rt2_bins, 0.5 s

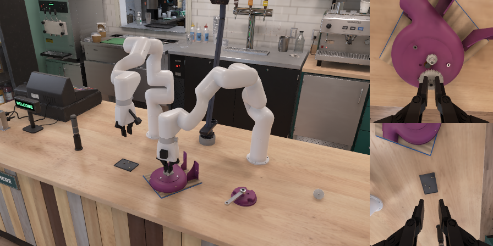R 454 -263 234, 0 0 -100, 96 -26 0, 28. L 481 -16 103, 0 1 -100, -10 100 1, 13. Camera 1584 590 962, -81 -38 -44, -43 90 0

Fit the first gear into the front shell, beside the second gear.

0 128 128 128 128 128 128 175 126 128 119 128 126 126 255
